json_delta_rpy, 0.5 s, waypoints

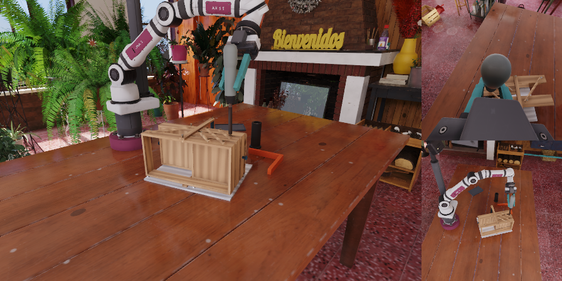R 524 34 297, 18 -61 -77, -97 -26 -2, 29. Camera 954 -446 395, -67 65 -36, 69 72 -1

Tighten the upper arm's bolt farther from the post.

{"arm": {"position": {"x": 0.3, "y": -3.8, "z": -4.0}, "rotation": {"roll": -0.4, "pitch": 0.8, "yaw": -0.2}, "grip": 0.00}}
